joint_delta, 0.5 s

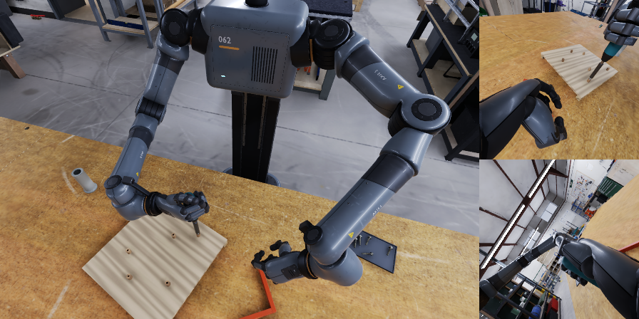R joints 20 24 -16 84 128 -81 9, 470 -24 1019, -72 66 19, 68 73 5, 0, tips 68 94 79, 25 49 87, 6 44 83, -13 41 78. L joints 62 60 -81 82 130 -52 -9, 532 164 869, -60 -35 -72, -73 61 31, 6, tips 17 -30 107, 25 -62 109, 6 -44 75, -13 -40 66. Torso joints 705. Base. Camera 780 136 1542, -63 -15 -76, -25 97 2

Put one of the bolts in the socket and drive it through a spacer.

R502499500495498497496500t498501501i500499495m500500495r500501496 L500499500499500500500499t500500501i500500500m500500500r500500500
